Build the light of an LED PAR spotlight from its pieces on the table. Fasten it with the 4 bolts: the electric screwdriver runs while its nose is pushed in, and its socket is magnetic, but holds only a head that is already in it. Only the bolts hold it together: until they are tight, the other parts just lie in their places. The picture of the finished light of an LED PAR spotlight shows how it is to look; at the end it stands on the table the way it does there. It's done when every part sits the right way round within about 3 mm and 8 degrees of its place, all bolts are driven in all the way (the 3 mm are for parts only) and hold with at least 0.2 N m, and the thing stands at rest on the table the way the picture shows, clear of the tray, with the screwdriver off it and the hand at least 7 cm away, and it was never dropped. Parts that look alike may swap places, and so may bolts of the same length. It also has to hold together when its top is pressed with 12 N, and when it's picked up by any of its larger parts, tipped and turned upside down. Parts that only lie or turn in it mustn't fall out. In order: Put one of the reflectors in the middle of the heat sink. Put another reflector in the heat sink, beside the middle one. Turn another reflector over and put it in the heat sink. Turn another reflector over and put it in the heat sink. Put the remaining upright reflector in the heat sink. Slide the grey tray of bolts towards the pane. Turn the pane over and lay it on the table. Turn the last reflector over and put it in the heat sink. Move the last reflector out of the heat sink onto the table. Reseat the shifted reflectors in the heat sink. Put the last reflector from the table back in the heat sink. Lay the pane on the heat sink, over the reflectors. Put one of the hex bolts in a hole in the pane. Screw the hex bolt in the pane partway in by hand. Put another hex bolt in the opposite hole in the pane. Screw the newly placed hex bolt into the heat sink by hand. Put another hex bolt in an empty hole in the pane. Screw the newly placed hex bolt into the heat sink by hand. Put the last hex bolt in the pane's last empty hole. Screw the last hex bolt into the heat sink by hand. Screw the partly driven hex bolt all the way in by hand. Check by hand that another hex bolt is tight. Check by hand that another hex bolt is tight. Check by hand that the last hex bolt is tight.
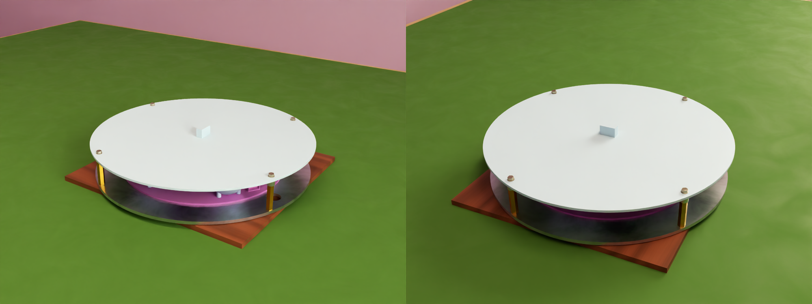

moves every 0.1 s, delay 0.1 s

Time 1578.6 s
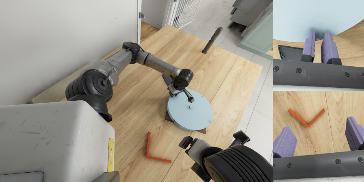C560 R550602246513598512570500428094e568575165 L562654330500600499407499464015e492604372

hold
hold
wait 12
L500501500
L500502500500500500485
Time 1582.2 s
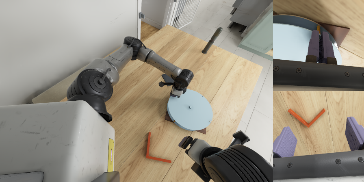C560 R550602246513598512570500428094e568575165 L561655331498600501553501585005e494597374

L501501499500556499500
L501501499499556500500
L501501499499556500500
L501501499500556500500
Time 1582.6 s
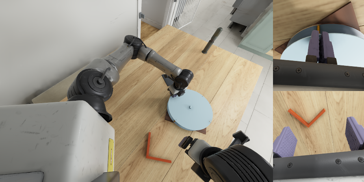C560 R550602246513598512570500428094e568575165 L562655331499600502598501521005e495596374

L501500499500556500500
L501500499500556500500
L500500499499556500500
L500500499499556500500
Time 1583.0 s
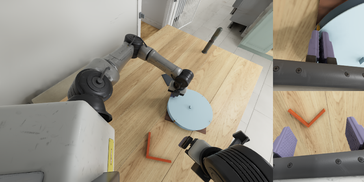C560 R550602246513598512570500428094e568575165 L562655331500600502583501444005e495594375

L500500499500557500500
L500500499500556500500
L499500499500556500500
L499500499500554500514
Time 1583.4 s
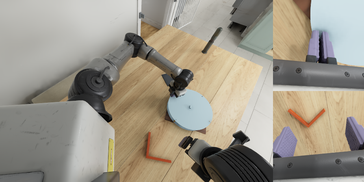C560 R550602246513598512570500428094e568575165 L562655330501600501518500402005e495593375

L499500500500537500511
L499500500500515501500e502496501
hold
hold
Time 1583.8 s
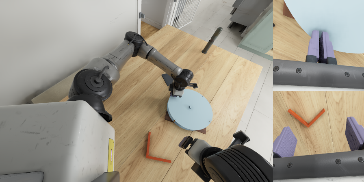C560 R550602246513598512570500428094e568575165 L562655330501600500484500401013e496591375

L500500500
L501500500500497500500
L500500500500479500500
L500500500500458500500
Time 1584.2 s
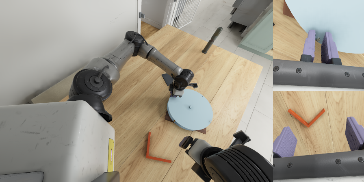C560 R550602246513598512570500428094e568575165 L562655330500600500496500400016e496591375

L500500500500447500500
L500500500500444500500
L500500500500443500500
L500500500500443500500
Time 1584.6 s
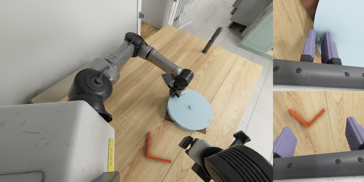C560 R550602246513598512570500428094e568575165 L562655331500600501567501426016e495593375

L500500500500443500500
L500501500500444500500
L500500500500444500500
L500500500500443500500
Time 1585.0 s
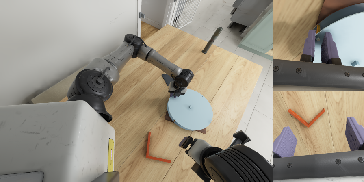C560 R550602246513598512570500428094e568575165 L562655331499600501600501498016e495595375

L500499500500443500500e499501500
L500500500500443500500
L500500500500443500500
L499501500500443500500
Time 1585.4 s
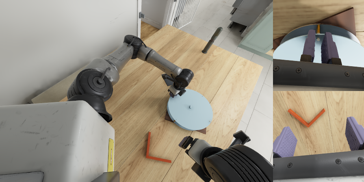C560 R550602246513598512570500428094e568575165 L561655331498600500570501572016e494596374

L500500500500444500500
L500500501500444500500
L500500501501444500500
L500500500501443500500
